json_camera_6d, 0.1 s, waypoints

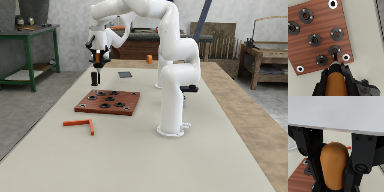R -263 -185 1529, 1 61 -79, -100 0 -1, 31. L -262 -222 1506, -4 94 34, -93 -16 34, 31. Camera 565, 2 -94 -34
{"right": {"position": [-0.263, -0.185, 1.529], "rotation": [0.004, -0.793, -0.609, -1.000, 0.000, -0.007], "gripper": 0.031}, "left": {"position": [-0.262, -0.222, 1.506], "rotation": [-0.377, 0.306, -0.874, -0.926, -0.161, 0.343], "gripper": 0.031}}

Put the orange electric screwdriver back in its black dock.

{"right": {"position": [-0.264, -0.185, 1.528], "rotation": [0.014, -0.792, -0.610, -1.000, -0.007, -0.014], "gripper": 0.020}, "left": {"position": [-0.261, -0.223, 1.507], "rotation": [-0.382, 0.305, -0.873, -0.924, -0.157, 0.350], "gripper": 0.020}}
